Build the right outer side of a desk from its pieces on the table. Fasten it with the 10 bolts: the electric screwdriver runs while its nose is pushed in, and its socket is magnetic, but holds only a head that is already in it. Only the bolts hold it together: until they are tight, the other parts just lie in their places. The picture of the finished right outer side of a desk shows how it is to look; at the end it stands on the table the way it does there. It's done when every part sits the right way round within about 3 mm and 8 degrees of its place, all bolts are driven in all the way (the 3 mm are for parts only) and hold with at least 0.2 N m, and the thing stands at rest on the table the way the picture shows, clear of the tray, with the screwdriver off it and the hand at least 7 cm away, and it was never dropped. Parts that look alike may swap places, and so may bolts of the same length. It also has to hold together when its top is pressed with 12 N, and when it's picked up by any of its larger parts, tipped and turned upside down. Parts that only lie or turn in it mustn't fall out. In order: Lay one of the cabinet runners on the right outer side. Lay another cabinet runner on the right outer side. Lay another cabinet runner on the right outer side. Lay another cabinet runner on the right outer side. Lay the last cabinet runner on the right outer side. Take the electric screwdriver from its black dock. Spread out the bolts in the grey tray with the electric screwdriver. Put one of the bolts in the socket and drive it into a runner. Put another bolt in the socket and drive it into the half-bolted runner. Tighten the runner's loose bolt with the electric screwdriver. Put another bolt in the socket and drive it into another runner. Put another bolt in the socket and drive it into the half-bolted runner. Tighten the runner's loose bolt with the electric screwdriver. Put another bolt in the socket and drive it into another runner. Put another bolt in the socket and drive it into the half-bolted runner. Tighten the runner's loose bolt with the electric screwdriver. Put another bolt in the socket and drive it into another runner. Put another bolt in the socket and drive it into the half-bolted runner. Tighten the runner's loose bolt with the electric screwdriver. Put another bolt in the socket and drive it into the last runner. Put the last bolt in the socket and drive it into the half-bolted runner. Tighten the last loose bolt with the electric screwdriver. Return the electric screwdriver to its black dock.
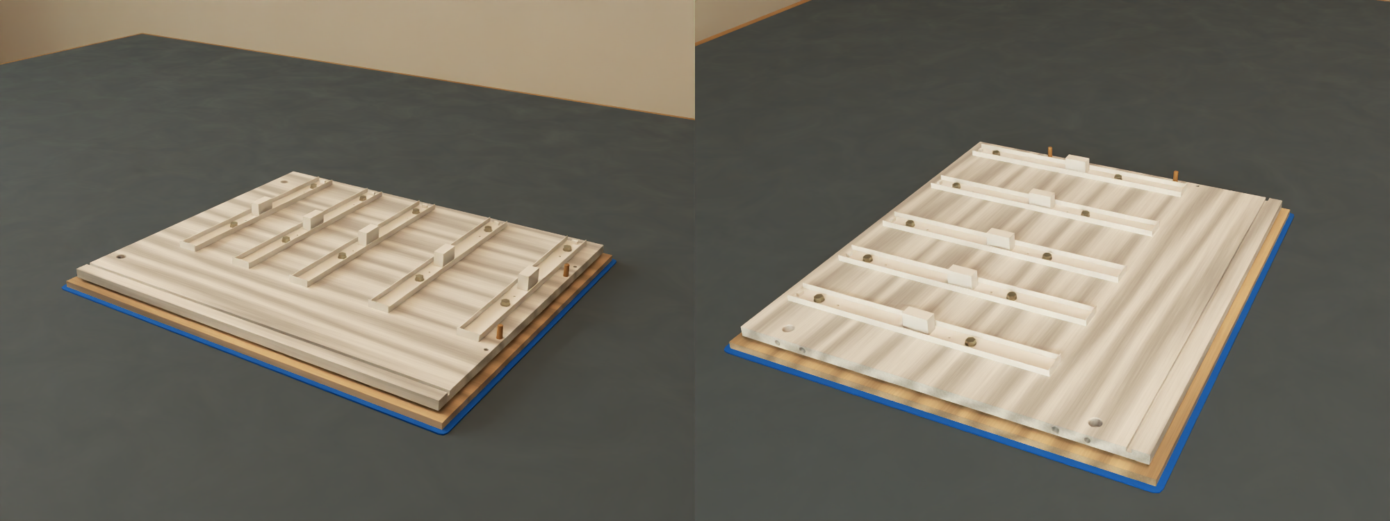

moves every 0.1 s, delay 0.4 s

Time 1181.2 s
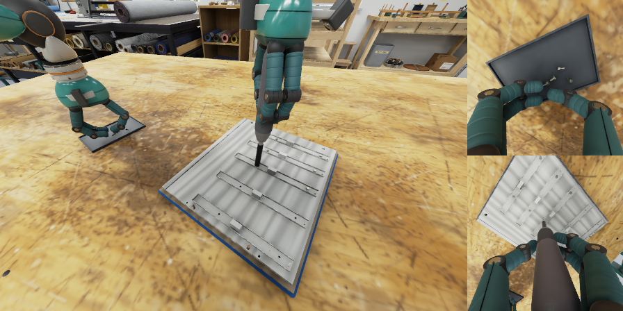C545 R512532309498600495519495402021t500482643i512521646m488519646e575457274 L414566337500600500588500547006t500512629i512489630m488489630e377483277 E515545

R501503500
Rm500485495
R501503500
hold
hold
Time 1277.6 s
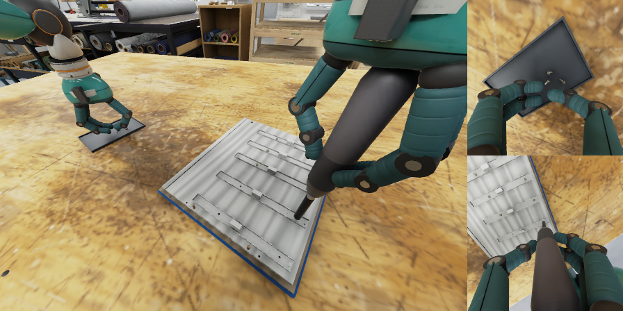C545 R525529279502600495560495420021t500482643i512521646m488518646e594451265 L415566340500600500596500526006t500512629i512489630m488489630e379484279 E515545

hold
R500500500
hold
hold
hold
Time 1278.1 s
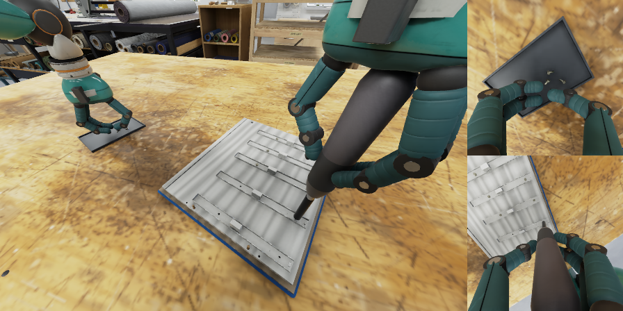C545 R525530279502600495560495420021t500482643i512521646m488518646e594452265 L415566340500600500596500526006t500512629i512489630m488489630e379484279 E515545

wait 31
R500499501
hold
hold
R500500500
R500501500
R500501500
R500501500
R500501499
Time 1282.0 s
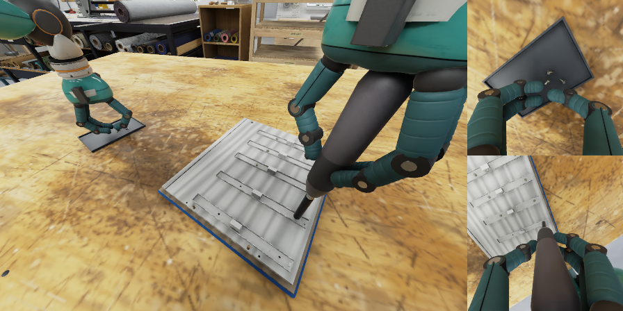C545 R525530279502600495560495420021t500482643i512521646m488518646e594452265 L415566340500600500596500526006t500512629i512489630m488489630e379484279 E515545

hold
hold
hold
hold
hold
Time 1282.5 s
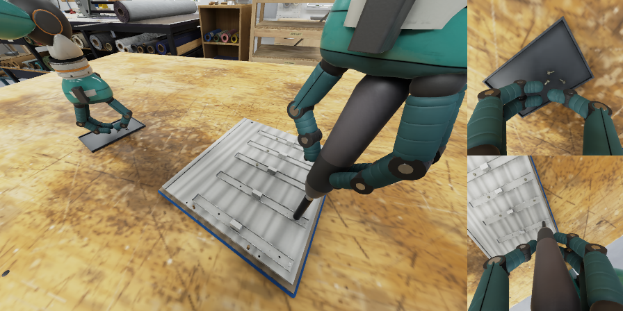C545 R525531279502600495560495420021t500482643i512521645m488518646e594452266 L415566340500600500596500526006t500512629i512489630m488489630e379484279 E515545

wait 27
Rm500486495
hold
hold
hold
hold
hold
hold
hold
hold
hold
hold
hold
hold
hold
hold
hold
R500501500
R499503500
R499504500e498499501
R500504500
R500504500
R500505500
Ri500477491
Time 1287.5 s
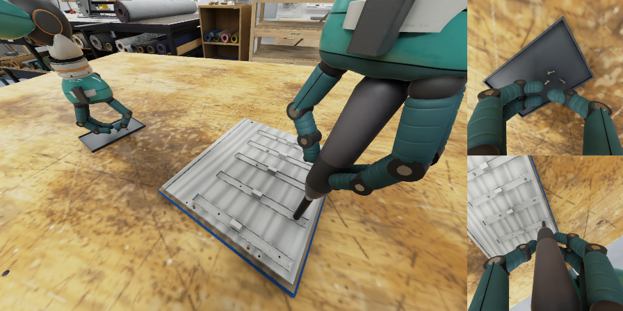C545 R525531279502600495560495420021t500482643i512521645m488518646e593452266 L415566340500600500596500526006t500512629i512489630m488489630e379484279 E515545

hold
R501503499
hold
hold
hold
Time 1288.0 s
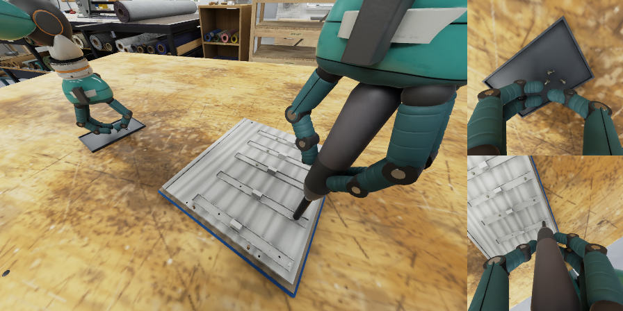C545 R524532279502600495560495420021t500482643i512521645m488518646e593452266 L415566340500600500596500526006t500512629i512489630m488489630e379484279 E515545

R501503500
hold
R501502500
R501500500
R501499500
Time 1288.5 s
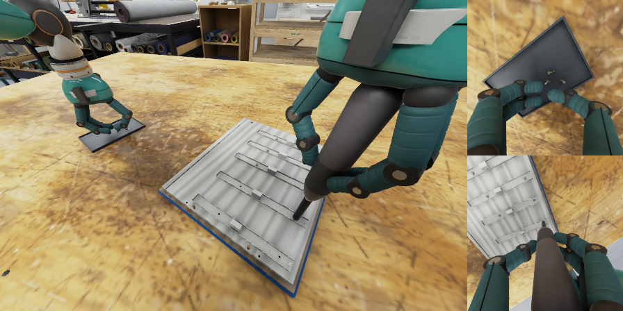C545 R525532279502600495560495420021t500482643i512521645m488518646e593452266 L415566340500600500596500526006t500512629i512489630m488489630e379484279 E515545

R501499500
R500499500
hold
hold
R500500501
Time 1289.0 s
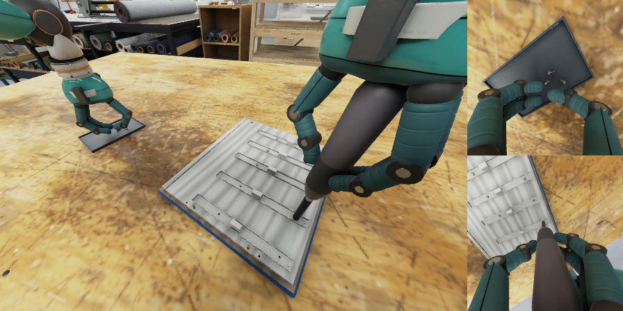C545 R525531279502600495560495420021t500482643i512521645m488518646e593452266 L415566340500600500596500526006t500512629i512489630m488489630e379484279 E515545

hold
hold
hold
hold
hold
hold
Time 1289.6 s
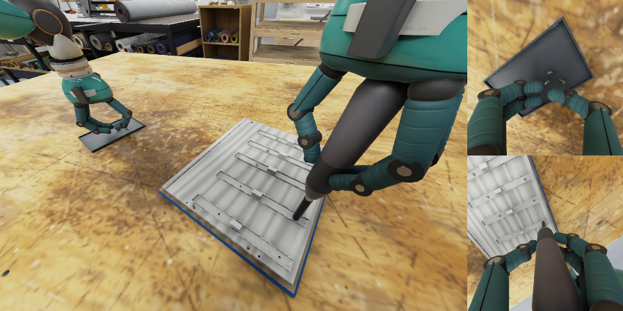C545 R525531279502600495560494420021t500482643i512521646m488518646e593452266 L415566341500600500596500526006t500512629i512489630m488489630e379484279 E515545

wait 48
Rm500485494
hold
hold
hold
hold
hold
hold
hold
hold
hold
hold
hold
R500498500 L500501501500502500500
R500494500 L500504503500506500500
R500484500i500477490 L500506503500507500500
R500472500 L500507501500505500500
R498464502500502500500 L501507500500503500500
R495459507500504500500 L500506499
R488461517500509500500
R480466529500515500500
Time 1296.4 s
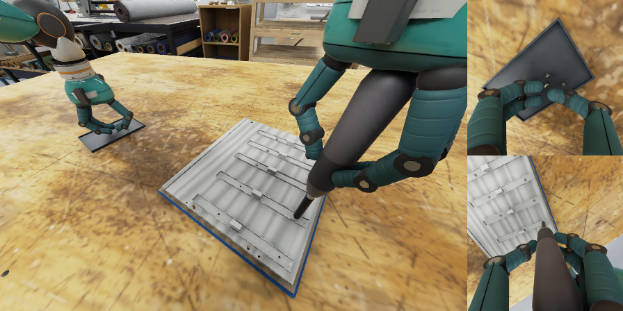C545 R525528279502600495560495420021t500482643i512521646m488518646e594450265 L415567341500600500598500520006t500512629i512489630m488489630e380485279 E515545

R472471537500519500500
R468475541500521500500 L500501500
R469479539500521500500
R472481535500520500500
R478485526500515500500 Lm500499501
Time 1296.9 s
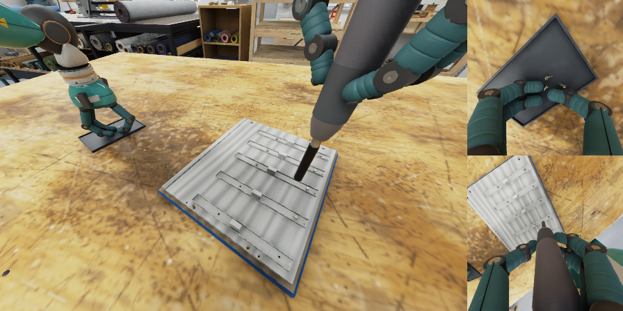C545 R520509286501600495549495413021t500482643i512521646m488518646e589440266 L415569341500600500598500518006t500512629i512489630m488489630e380486280 E515545

R488491515500509500500 Lt500501501i500499501
R496496507501504500500
R499498502
hold
hold
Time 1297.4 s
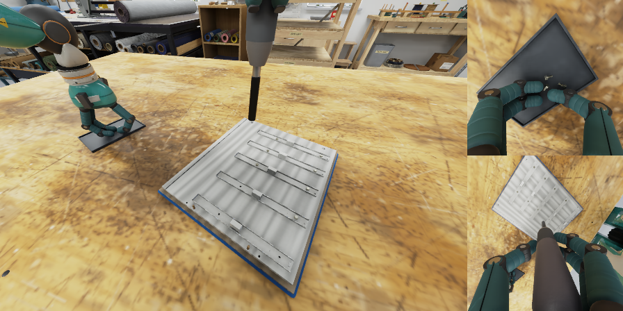C545 R505498305500600493515494401021t500482643i512521646m488518646e570437272 L415569341500600500598500518006t500512629i512489630m488489630e380486280 E515545

Lm500499501
hold
hold
hold
hold
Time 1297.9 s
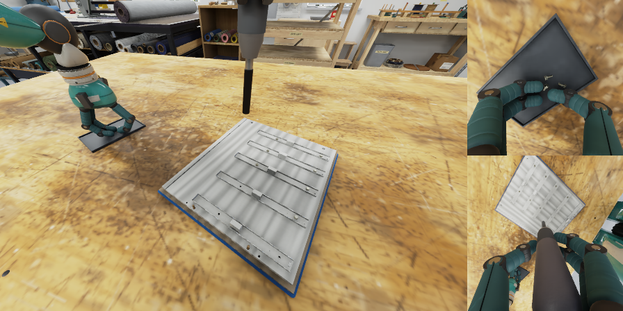C545 R503497306499600494512494401021t500482643i512521646m488518646e568436272 L415569341500600500598500518006t500512629i512489630m488489630e380486280 E515545

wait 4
Li500499501
hold
hold
hold
Lm500499501
hold
hold
L499500499t500500501i500500501m500500501
L499499499t500495500i500505500m500505500
hold
Lt500495499i500506499m500506499
Lt500500499i500501499m500501499
Lt500499499i500502499m500502499
Lt500497498i500503498m500503498
Li500503499m500503499
hold
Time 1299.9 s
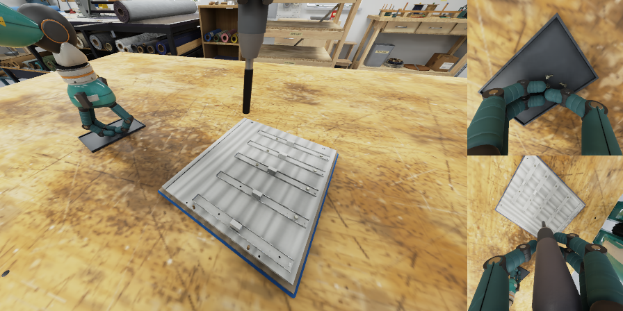C545 R503497306499600494512494401021t500482643i512521646m488518646e569436272 L415569341500600500598500518000t500508629i512493631m488494631e380486279 E515545

Li500501500m500501500
hold
hold
hold
hold
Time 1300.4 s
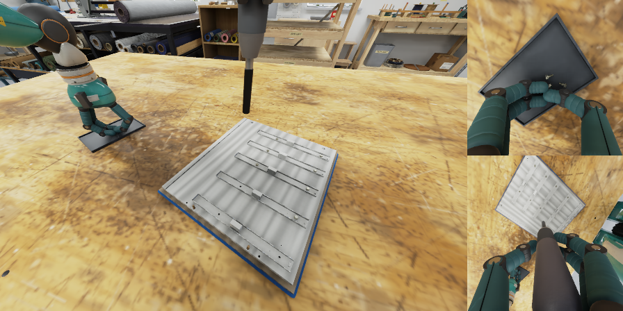C545 R503497306499600494512494401021t500482643i512521646m488518646e569436272 L415569341500600500598500518000t500506628i512496629m488496629e380486279 E515545

L500499500
L500498500
L500496500
L500495500
L500494500
L501494500
L501494500
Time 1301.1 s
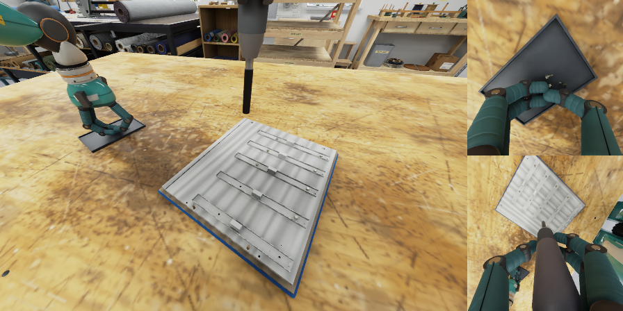C545 R503497306499600494512494401021t500482643i512521646m488518646e569436272 L415568341500600500598500518000t500506628i512496630m488496630e380486280 E515545

L500496500
hold
hold
hold
hold
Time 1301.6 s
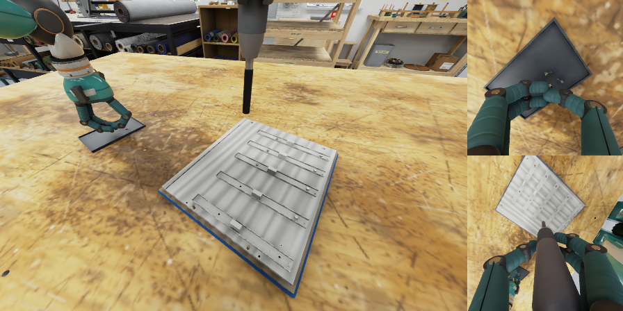C545 R503497306499600494512494401021t500482643i512521646m488518646e569436272 L415565341500600500598500518000t500506628i512496630m488496630e379484279 E515545

hold
hold
hold
hold
hold
hold
hold
hold
hold
hold
hold
hold
hold
hold
hold
hold
hold
hold
hold
hold
hold
hold
hold
hold
hold
Ri500476490
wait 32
L500499500
L500496500
L500492500
L503489499499502498500
L507487497499503496500
L516490493498506492500
L523494489497509489500
L527496488497511487500
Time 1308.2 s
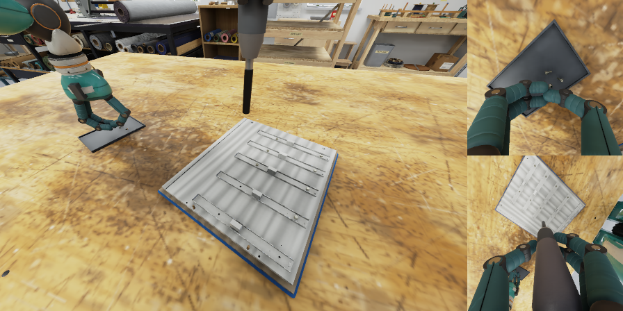C545 R503498306499600494512494401021t500482643i512521646m488518646e569436272 L415564341500600500598500518000t500506628i512496630m488496630e379483279 E515545

L528495487497511485500
L529496486498511484500
L529495486499511484500
L530496487499512484500
L531495489499511484500
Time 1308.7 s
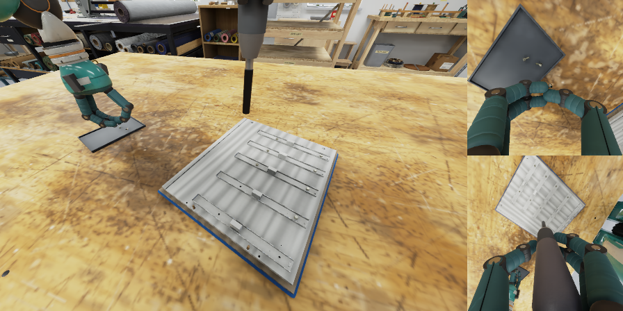C545 R503498306499600494512494401021t500482643i512521646m488518646e569436272 L424559337515599496599485505000t500506628i512496630m488496630e377482278 E515545

L530496489500511483500
L529496488501510483500
L529496488501510483500
L530495489502510483500
L530495489502509483500
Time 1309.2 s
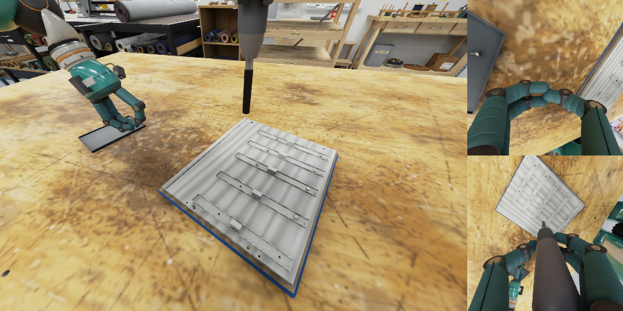C545 R503498306499600494512494401021t500482643i512521646m488518646e569436272 L441556330541590487589457486000t500506628i512496630m488496630e377487276 E515545

L530495489503508483500
L529496489503508483500
L530496489504508483500
L530497488504507483500
L529496488505506482500
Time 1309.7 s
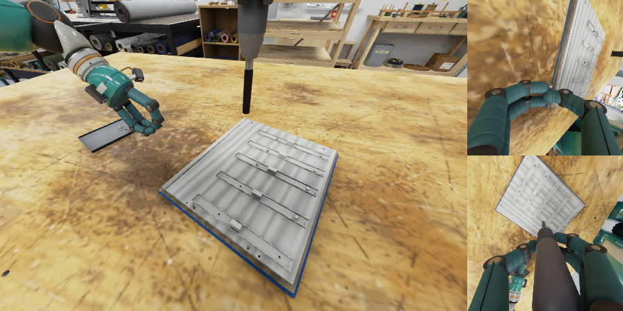C545 R503498306499600494512494401021t500482643i512521646m488518646e569436272 L458553324564574480568433469000t500506628i512496630m488496630e380495275 E515545

L530497488505506482500
L531498488505506482500
L532497488506505482500
L532496488506504482500
L532496487506503482500
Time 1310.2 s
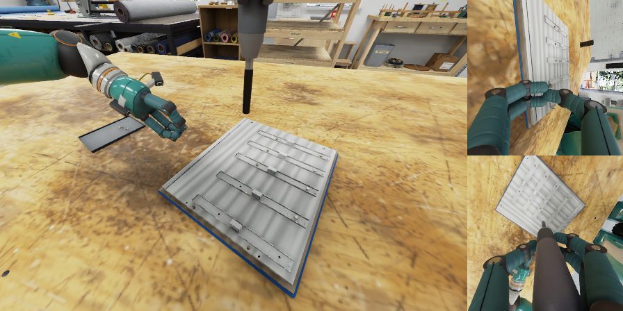C545 R503498306499600494512494401021t500482643i512521646m488518646e568436272 L474551318581553475539419456000t500506628i512496630m488496630e385507272 E515545

L530497486506503482500
Rt500522490 L529498487506502483500
L527498490506501484500
L523499492505501487500
L518499493503501491500
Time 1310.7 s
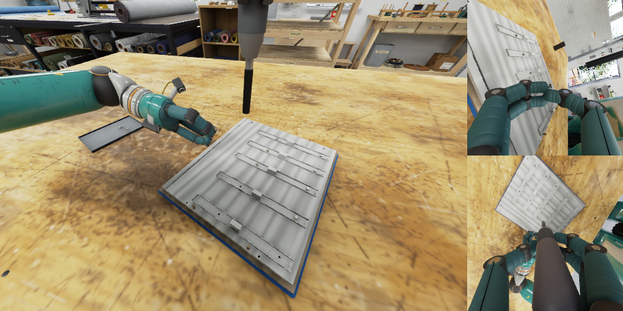C545 R503497306499600494512494401021t500482643i512521646m488518646e569436272 L491548311592526471507417445000t500506628i512496630m488496630e395520268 E515545

L513499494
L509499495
L506499497
L503500498
L502500499
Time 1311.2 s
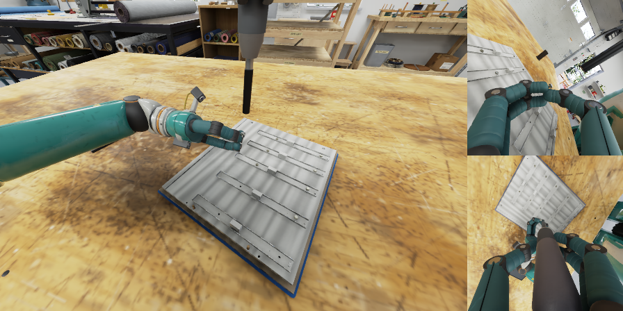C545 R503498306499600494512494401021t500482643i512521646m488518646e568436272 L505547306595505470484424437000t500506628i512496630m488496630e406530264 E515545

hold
hold
hold
hold
hold
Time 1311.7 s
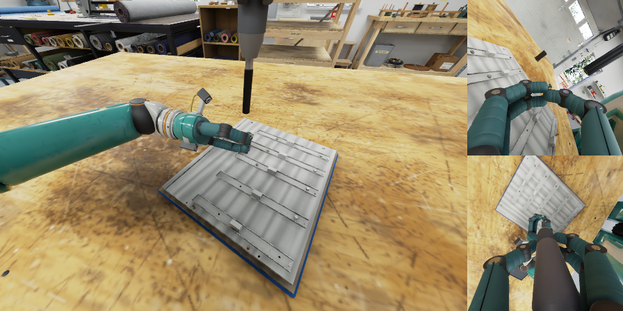C545 R503498306499600494512494401021t500482643i512521646m488518646e569436272 L508547305595504470484424437000t500506628i512496630m488496630e408531263 E515545

hold
hold
Rm500486495
hold
hold
hold
hold
hold
hold
hold
hold
hold
hold
hold
hold
hold
hold
hold
hold
hold
hold
hold
hold
hold
hold
hold
hold
hold
hold
hold
hold
hold
hold
hold
hold
hold
hold
hold
hold
hold
hold
hold
hold
hold
hold
hold
hold
hold
hold
hold
hold
hold
Ri500476489
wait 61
R501500500
R502502500
R504506500500499500500
R507512499501497501500e508503499
R509516499501496501500
R506514499
R503510500500499500500
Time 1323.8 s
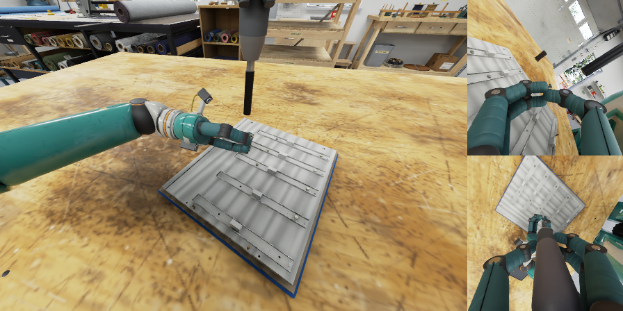C545 R504498306499600494512494401021t500482643i512521645m488518646e569437272 L508547305595504470484424437000t500506628i512496630m488496630e408531263 E515545

R501506501500499500500
R500504501
R500502500
R500501499 L500499500
hold
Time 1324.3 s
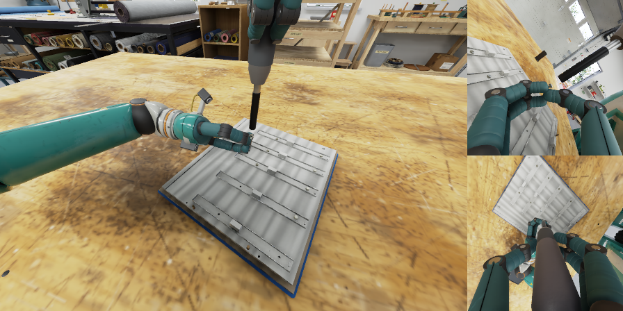C545 R507505306499600495516496401021t500482643i512521645m488518646e572439272 L508547305595504470484424437000t500506628i512496630m488496630e408531263 E515545

R500499500
hold
hold
hold
hold
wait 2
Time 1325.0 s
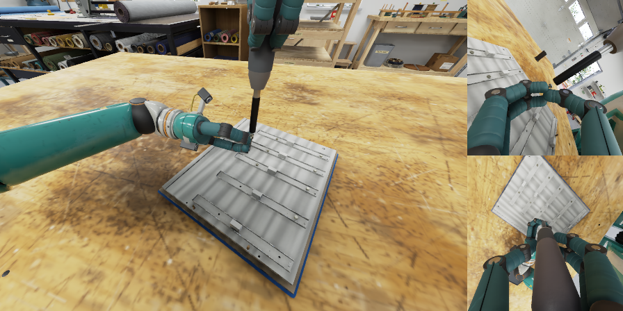C545 R507507306499600495517495402021t500482643i512521645m488518646e572440272 L508546305595504470484424437000t500506628i512496630m488496630e408531263 E515545

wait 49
R500500499
R500501499
R500502499
R500502500
hold
R499500500
R499500500
hold
hold
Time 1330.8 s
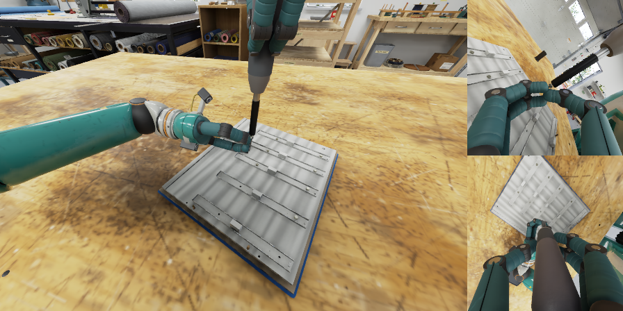C545 R507508306499600495517495402021t500482643i512521645m488518646e573441272 L508546305595504470484424437000t500506628i512496630m488496630e408531263 E515545

R501499499
hold
R502499500
R501500501
R500500501
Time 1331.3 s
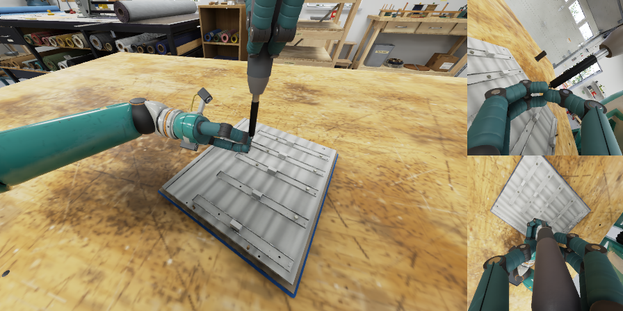C545 R507508306499600495517495402021t500482643i512521645m488518646e572441273 L508546305595504470484424437000t500506628i512496630m488496630e408531263 E515545

hold
R499499501
R499499500
hold
R500500498
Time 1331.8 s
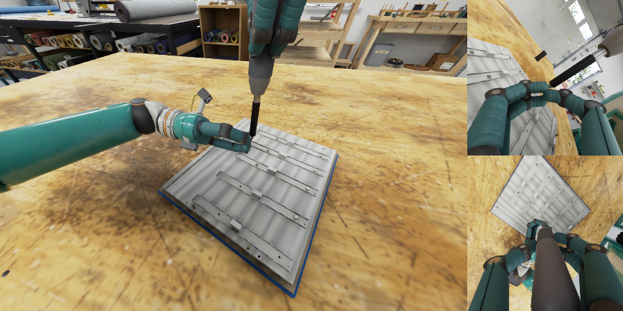C545 R507509306498600495517495402021t500482643i512521645m488518646e573441272 L508546305595504470484424437000t500506628i512496630m488496630e408531263 E515545

R501500499
hold
hold
hold
hold
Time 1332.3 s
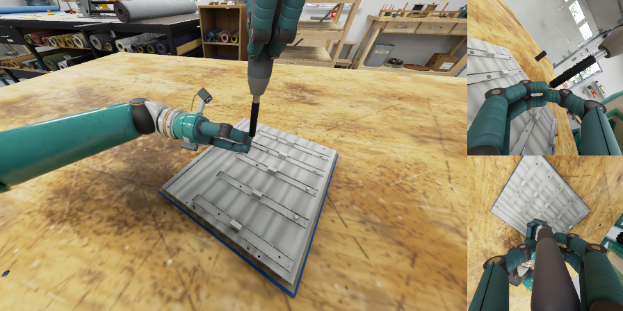C545 R507509306499600495517496402021t500481643i512521645m488518646e572441273 L508546305595504470484424437000t500506628i512496630m488496630e408531263 E515545

hold
R499499500
R499497500
R500495500
R500493500
R500493499
R500495499
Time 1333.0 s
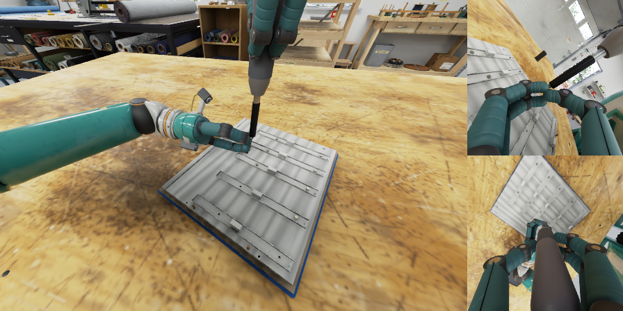C545 R507509306498600495517495402021t500481643i512521645m488518646e573441273 L508546305595504470484424437000t500506628i512496630m488496630e408531263 E515545

Ri500477490
hold
hold
hold
hold
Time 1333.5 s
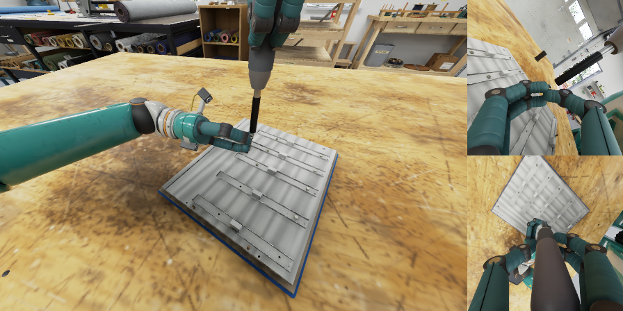C545 R507506306499600495517496402021t500481643i512521645m488518646e573440272 L508546305595504470484424437000t500506628i512496630m488496630e408531263 E515545

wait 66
Lt500499500
Rt500523489
Li500501499
Rm500485494 Lt500498499i500502499
hold
hold
hold
hold
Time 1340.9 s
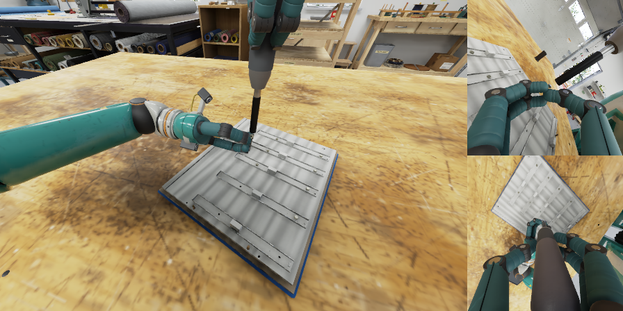C545 R507506306499600495517495402021t500482643i512521645m488518646e573440272 L508546305595504470484424437000t500506628i512496630m488496630e408531263 E515545

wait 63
R500500500
R500503501
R500505501
R501503501
R501501501
R500500501
R499500500500497500500
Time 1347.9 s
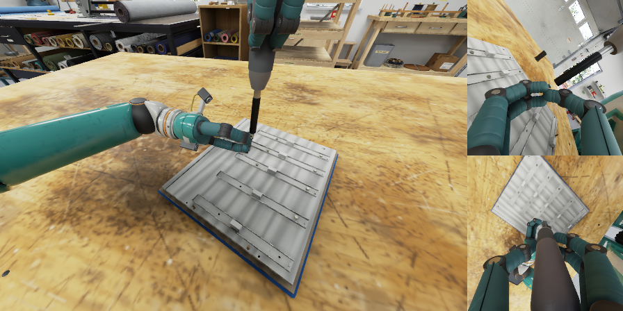C545 R507507306498600495517495402021t500482643i512521645m488518646e573441272 L508546305595504470484424437000t500506628i512496630m488496630e408531263 E515545

R499500499500490500500
R499499499500485500500
R499499499500487500500
R500499499500492500500
R501500499500498500500
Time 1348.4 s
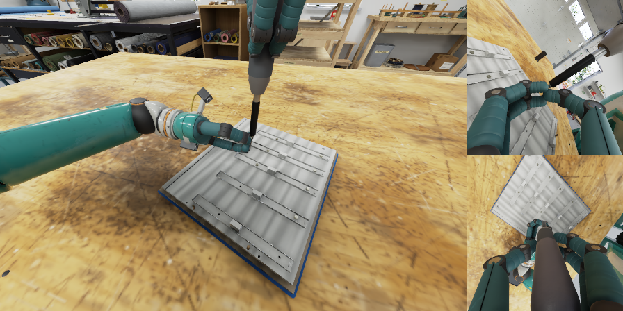C545 R507508306499600495518495402021t500482643i512521645m488518646e572441273 L508546305595504470484424437000t500506628i512496630m488496630e408531263 E515545

R501500500500504500500
R501500501500510500500
R501500502500514500500
R500499502500517500500 Lm500502499
R499499501500518500500
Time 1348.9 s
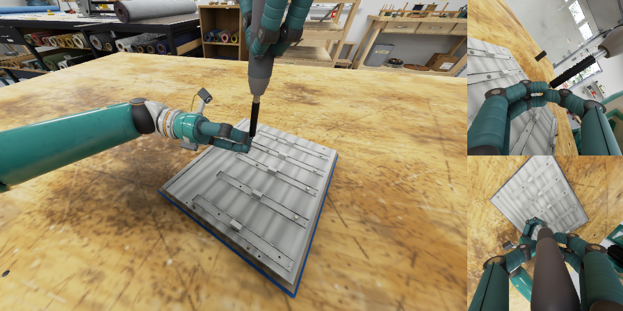C545 R507509306499600495535496407021t500482643i512521645m488518646e572442273 L508546305595504470484424437000t500506628i512496630m488496630e408531263 E515545

R499499500500517500500
R500500499500513500500
R500500499500508500500
R500500500500502500500
R500500500500496500500
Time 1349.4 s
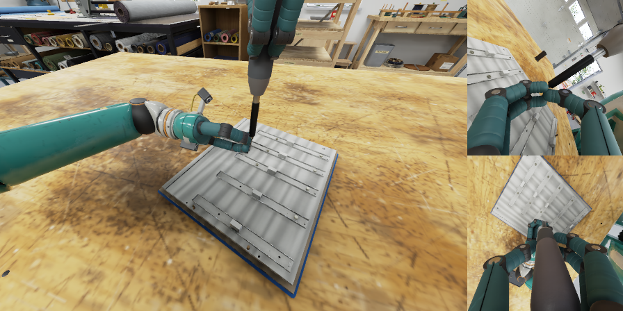C545 R507509307498600495510495401021t500482643i512521645m488518646e573442273 L508546305595504470484424437000t500505628i512496630m488496630e408531263 E515545

R500501500500490500500
R500500500500485500500
R500500500500486500500
R500499500m500486495
R500498499500498500500
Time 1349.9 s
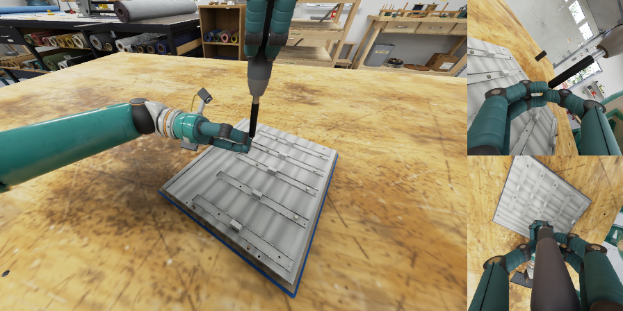C545 R507509307498600495500495400021t500482643i512521645m488518646e573441272 L508546305595504470484424437000t500505628i512496630m488496630e408531263 E515545

R500495499
R500493499
R500492500
R500493500
R500495500
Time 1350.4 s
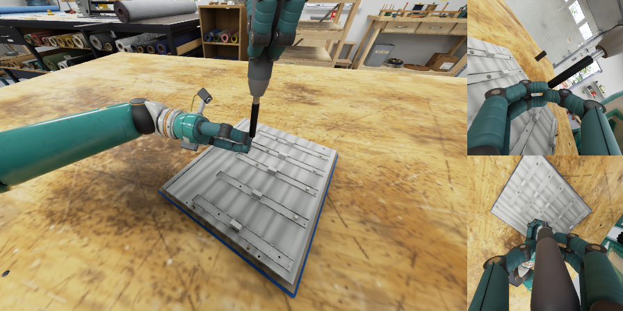C545 R507509306498600495517495402021t500482643i512521645m488518646e573442273 L508546305595504470484424437000t500505628i512496630m488496630e408531263 E515545

hold
L500501500
hold
hold
hold
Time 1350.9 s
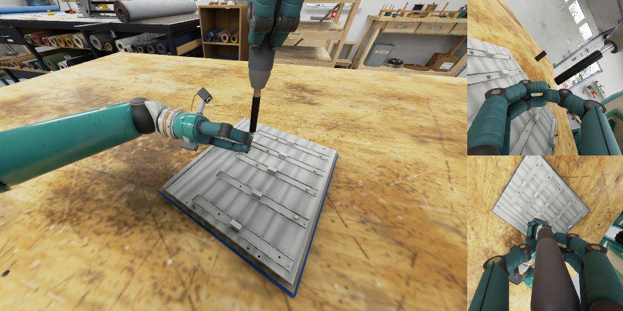C545 R507506306498600495517495402021t500482643i512521645m488518646e573441272 L508546305595504470484424437000t500505628i512496630m488496630e408531263 E515545

hold
hold
hold
hold
hold
hold
hold
hold
hold
hold
hold
hold
hold
hold
hold
hold
Ri500477491
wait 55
R500498500
R500496500
R500492500
R499488500
R497485500500500499500
R495484500
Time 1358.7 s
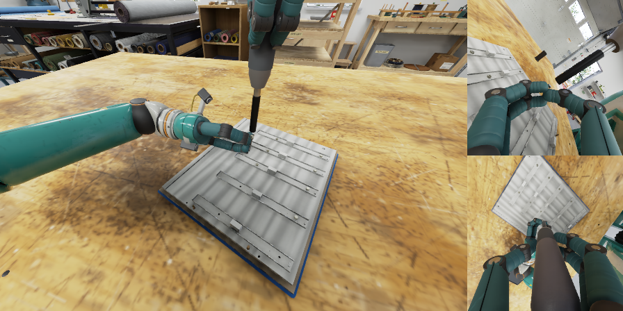C545 R507506306498600495517495402021t500482643i512521646m488518646e573441272 L508547305595504470484424437000t500505628i512496630m488496630e408531263 E515545

R495486500499500499500
R496490500
R498495500
hold
hold
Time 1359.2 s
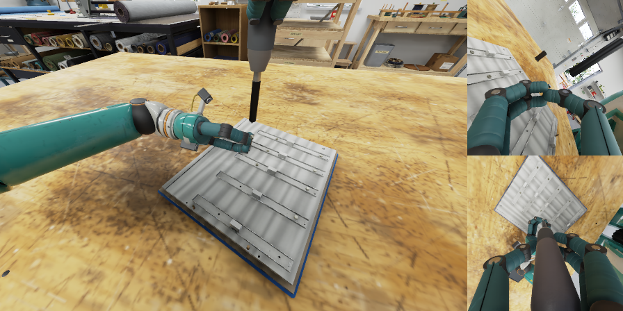C545 R506500306499600495517495402021t500482643i512521646m488518646e571438272 L508546305595504470484424437000t500505628i512496630m488496630e408531263 E515545

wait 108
Ri500477490
hold
hold
hold
hold
hold
hold
hold
hold
hold
hold
R500501500 L500500500501500499500
R501505500 L500500499501500497500
R503511500 L500500500500500494500
R505516500500499500500 L501500501500500492500
R504515500 L501501501500500494500
